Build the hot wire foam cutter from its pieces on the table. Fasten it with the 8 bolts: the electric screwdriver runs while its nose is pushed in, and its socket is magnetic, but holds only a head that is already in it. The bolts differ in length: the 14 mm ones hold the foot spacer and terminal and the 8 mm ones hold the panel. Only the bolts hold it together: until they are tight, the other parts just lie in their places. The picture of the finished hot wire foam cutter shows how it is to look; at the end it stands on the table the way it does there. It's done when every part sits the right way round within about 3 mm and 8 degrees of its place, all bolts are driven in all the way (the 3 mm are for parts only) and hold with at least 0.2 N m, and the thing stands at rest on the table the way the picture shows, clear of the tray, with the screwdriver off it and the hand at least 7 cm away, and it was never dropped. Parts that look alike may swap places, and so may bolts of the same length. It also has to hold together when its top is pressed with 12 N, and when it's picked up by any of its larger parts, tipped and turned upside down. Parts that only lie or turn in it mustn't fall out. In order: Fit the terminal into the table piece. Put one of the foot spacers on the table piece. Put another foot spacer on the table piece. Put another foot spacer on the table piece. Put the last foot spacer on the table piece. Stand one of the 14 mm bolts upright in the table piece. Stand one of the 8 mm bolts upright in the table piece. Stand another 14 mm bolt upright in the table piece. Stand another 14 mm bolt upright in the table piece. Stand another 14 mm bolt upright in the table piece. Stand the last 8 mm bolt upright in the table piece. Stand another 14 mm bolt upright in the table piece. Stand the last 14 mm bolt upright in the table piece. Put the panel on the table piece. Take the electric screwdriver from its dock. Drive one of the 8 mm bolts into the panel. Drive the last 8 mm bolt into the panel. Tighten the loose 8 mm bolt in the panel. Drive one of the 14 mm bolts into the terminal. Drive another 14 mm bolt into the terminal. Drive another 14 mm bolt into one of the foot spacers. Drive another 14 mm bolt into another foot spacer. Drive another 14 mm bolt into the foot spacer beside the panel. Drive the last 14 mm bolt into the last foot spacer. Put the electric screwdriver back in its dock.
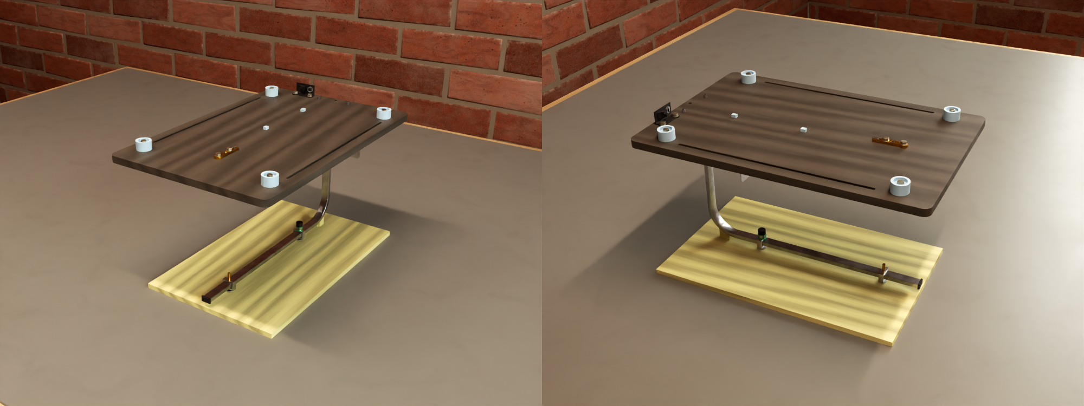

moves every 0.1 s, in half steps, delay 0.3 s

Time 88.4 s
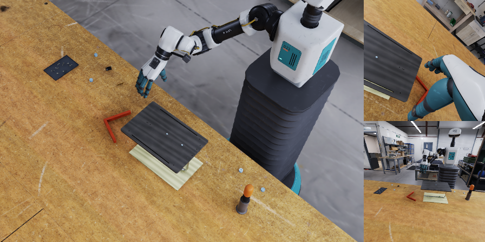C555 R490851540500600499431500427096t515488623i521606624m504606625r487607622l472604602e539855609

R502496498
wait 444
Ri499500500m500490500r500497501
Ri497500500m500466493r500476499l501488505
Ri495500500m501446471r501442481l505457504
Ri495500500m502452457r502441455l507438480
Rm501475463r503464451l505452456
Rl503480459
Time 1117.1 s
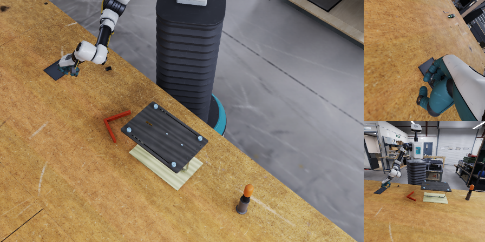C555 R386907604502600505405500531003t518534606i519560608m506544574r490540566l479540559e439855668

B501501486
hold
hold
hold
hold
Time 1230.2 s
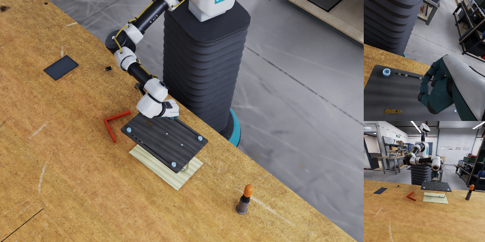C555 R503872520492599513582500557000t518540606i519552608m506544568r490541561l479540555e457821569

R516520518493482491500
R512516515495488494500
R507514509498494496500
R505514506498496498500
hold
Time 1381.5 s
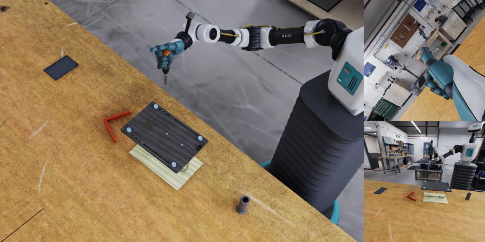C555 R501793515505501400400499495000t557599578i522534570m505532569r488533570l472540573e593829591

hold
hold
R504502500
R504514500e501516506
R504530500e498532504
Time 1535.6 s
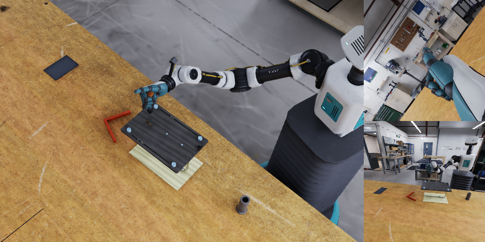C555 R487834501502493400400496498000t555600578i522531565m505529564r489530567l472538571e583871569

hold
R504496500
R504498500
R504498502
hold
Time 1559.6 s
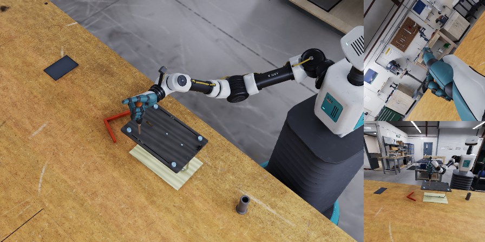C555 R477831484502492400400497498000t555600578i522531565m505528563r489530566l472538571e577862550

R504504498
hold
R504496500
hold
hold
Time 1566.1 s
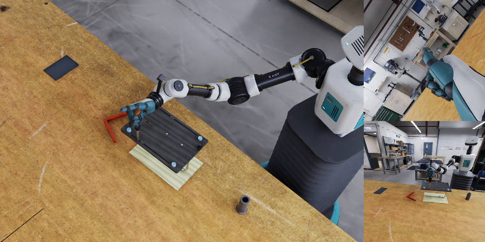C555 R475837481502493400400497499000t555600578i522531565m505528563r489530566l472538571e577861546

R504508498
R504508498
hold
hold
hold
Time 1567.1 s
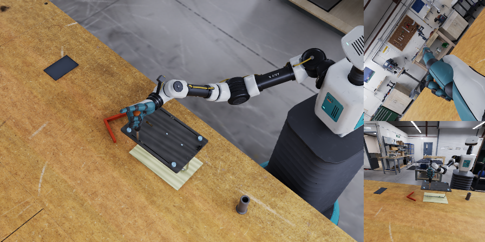C555 R475838481502494400400497498000t555600578i522531565m505529563r489530566l472538571e577861546

hold
R504504500
R504498504
R505494506
R504488504
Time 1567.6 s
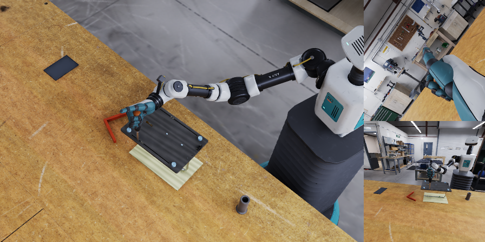C555 R475838481502494400400497498000t555600578i522531565m505529563r489530566l472538571e577861546

R504480502
R504466500
R504460500
R506470499
hold
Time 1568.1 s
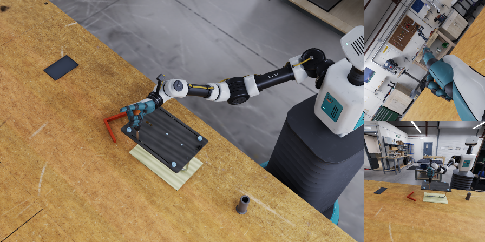C555 R475837481502493400400497498000t555600578i522531565m505529563r489530566l472538571e577861546

hold
hold
hold
hold
hold
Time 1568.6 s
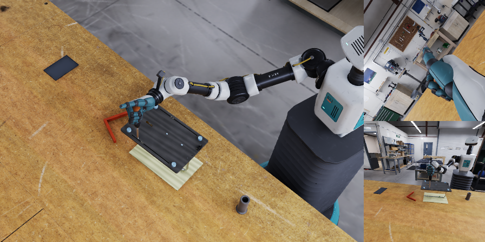C555 R475832482502493400400497498000t555600578i522531565m505529563r489530566l472538571e576859546

hold
hold
hold
hold
hold
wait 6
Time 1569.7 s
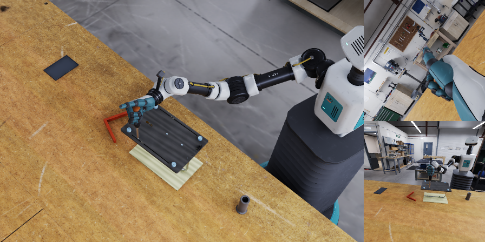C555 R475832482502493400400497498000t555600578i522531565m505529563r489530566l472538571e576859546

hold
hold
hold
hold
hold
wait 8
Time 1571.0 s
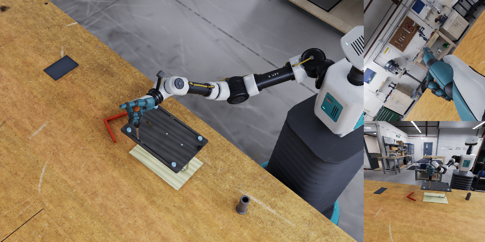C555 R475832482502493400400497498000t555600578i522531565m505529563r489530566l472538571e576859546

hold
hold
hold
hold
hold
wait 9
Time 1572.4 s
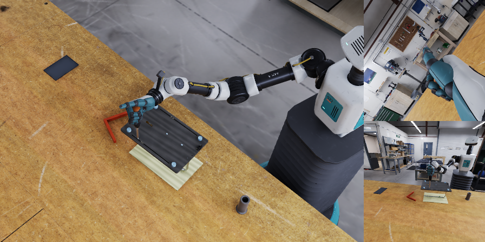C555 R475832482502493400400497498000t555600578i522531565m505529563r489530566l472538571e576859546

hold
hold
hold
hold
hold
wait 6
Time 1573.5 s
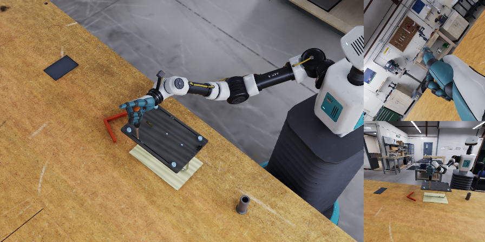C555 R475832482502493400400497498000t555600578i522531565m505529563r489530566l472538571e576859546

hold
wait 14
R507490505
R515470529500502500500
R526454558498502500500
R535460581
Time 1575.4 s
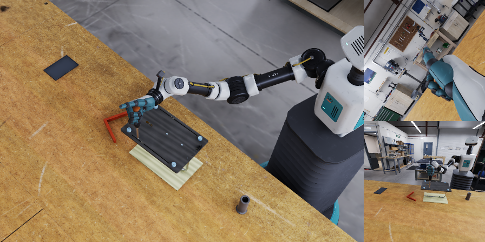C555 R475832482502493400400497498000t555600578i522531565m505529563r489530566l472538571e576859546

R537480585500500502500
R531500569
R523510548502498502500
R515516529
R512514519
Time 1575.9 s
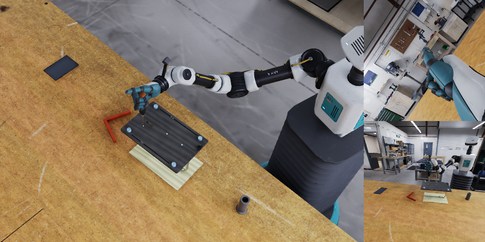C555 R481826496500492400400497500000t555600578i522531565m505529563r489530566l472538571e578865559

R507512511500498500500
R507510505
R504502502
hold
hold
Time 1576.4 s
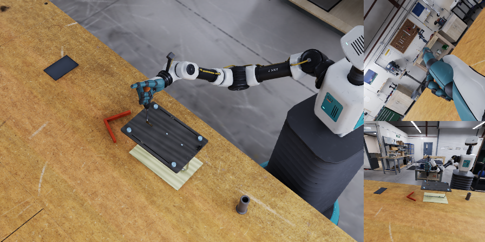C555 R484830504502492400400497499000t555600578i522531565m505529563r489530566l472538571e581867569

hold
hold
hold
hold
hold
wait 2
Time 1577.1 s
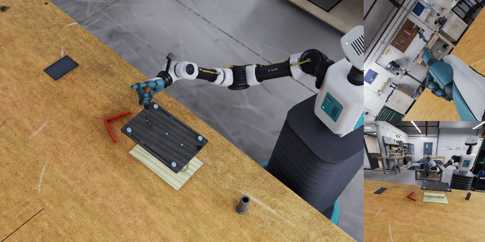C555 R484831504502491400400497498000t555600578i522531565m505529563r489530566l472538571e581867570

hold
hold
hold
hold
hold
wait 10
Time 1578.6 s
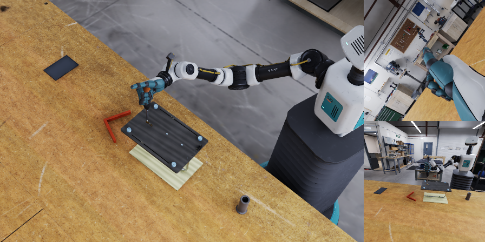C555 R484831504502491400400497498000t555600578i522531565m505529563r489530566l472538571e581867570

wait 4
R504496500
R504498498
R502500498
R502500498
R504498500
R504498500
R504498500
R504498500
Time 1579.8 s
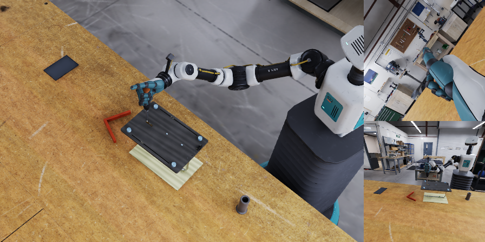C555 R483832504502491400400497498000t555600578i522531565m505529563r489530566l472538571e581867570

hold
hold
hold
hold
hold
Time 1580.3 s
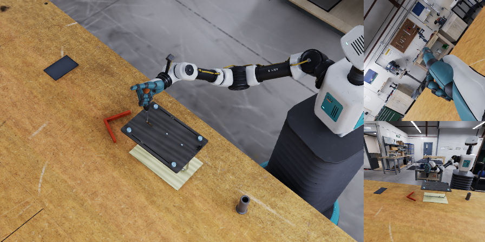C555 R483833504502491400400497498000t555600578i522531565m505529563r489530566l472538571e582868570

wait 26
R504496498
hold
hold
R504498500
hold
R504494500
hold
hold
hold
hold
hold
hold
hold
hold
hold
R504496500
hold
R504498500
hold
R504494500
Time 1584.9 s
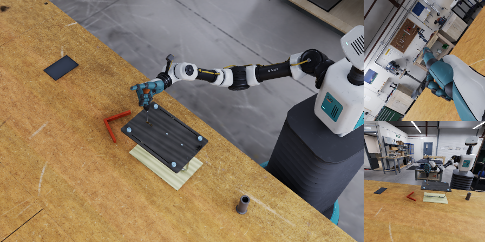C555 R483833504502491400400496498000t555600578i522531565m505529563r489530566l472538571e582868570

hold
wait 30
R504490500
R504488500
hold
hold
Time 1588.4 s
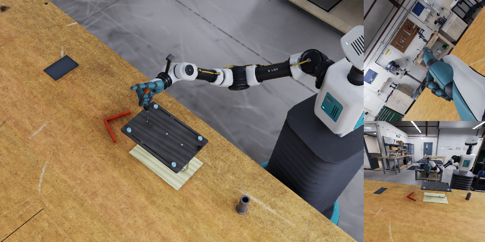C555 R483833504502491400400497498000t555600578i522531565m505529563r489530566l472538571e582868570

hold
hold
hold
hold
hold
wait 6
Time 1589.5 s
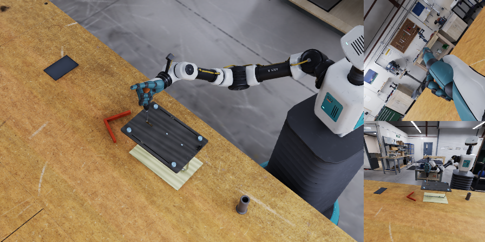C555 R483832504502491400400497498000t555600578i522531565m505529563r489530566l472538571e581867570

hold
hold
hold
hold
hold
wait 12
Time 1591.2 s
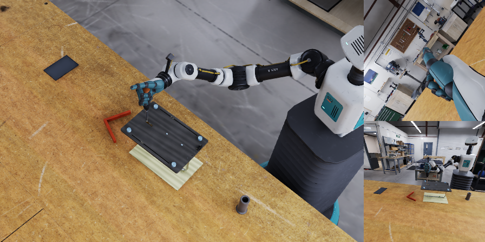C555 R483832504502491400400497498000t555600578i522531565m505529563r489530566l472538571e581867570

hold
hold
hold
hold
hold
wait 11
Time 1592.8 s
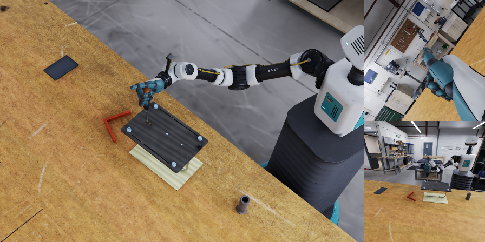C555 R483832504502491400400497498000t555600578i522531565m505529563r489530566l472538571e581867570

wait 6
R506496499
hold
R504498500
hold
R504498498
hold
hold
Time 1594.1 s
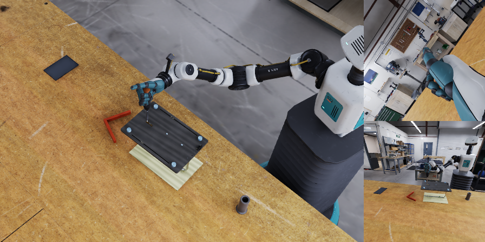C555 R484832504502491400400497498000t555600578i522531565m505528563r489530566l472538571e582868570

R504498500
hold
R504498500
R504494500
hold
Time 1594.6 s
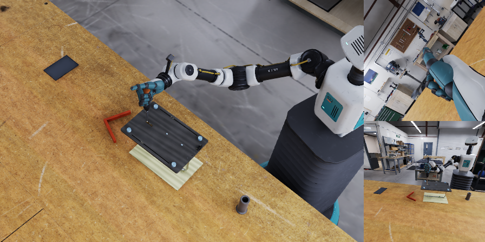C555 R484833504502491400400496498000t555600578i522531565m505529563r489530566l472538571e582868570

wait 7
R504496500
hold
R504498498
R504498500
R504494500
hold
hold
hold
hold
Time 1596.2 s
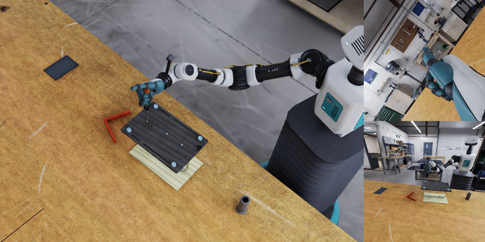C555 R484833504502492400400496498000t555600578i522531565m505528563r489530566l472538571e582868570

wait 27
R504492500
R506488499
hold
hold
hold
hold
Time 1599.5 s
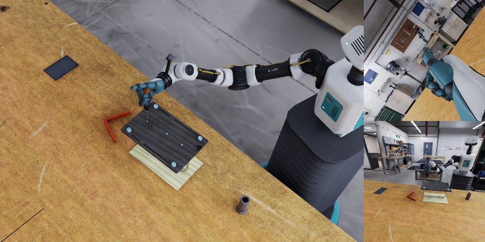C555 R484832504502491400400497498000t555600578i522531565m505528563r489530566l472538571e582868570

hold
hold
R504494500
hold
hold
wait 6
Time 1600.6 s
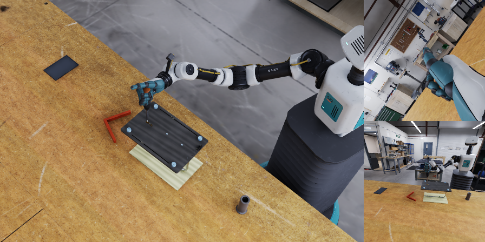C555 R484832504502491400400497498000t555600578i522531565m505528563r489530566l472538571e582868570

hold
hold
hold
hold
hold
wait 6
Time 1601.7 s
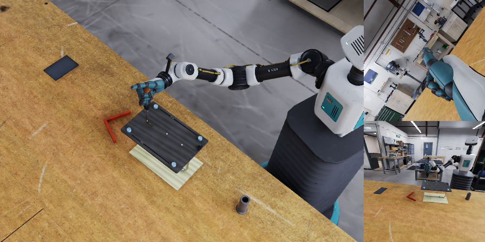C555 R484832504502491400400497498000t555600578i522531565m505528563r489530566l472538571e582868570

hold
hold
hold
hold
hold
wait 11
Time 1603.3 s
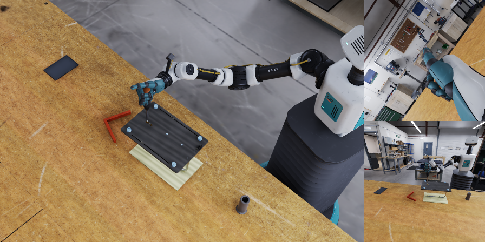C555 R484832504502491400400497498000t555600578i522531565m505528563r489530566l472538571e582868570

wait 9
R504496498
R502496498
R502496498
R504496498
hold
R504496500
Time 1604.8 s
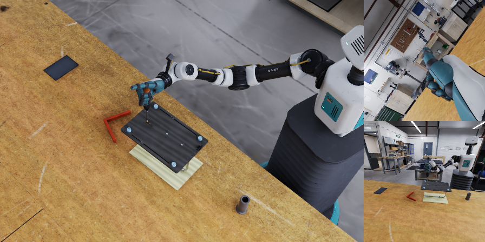C555 R483832504502491400400497498000t555600578i522531565m505528563r489530566l472538571e582868570

R504498500
hold
hold
R504496500
hold
R504498500
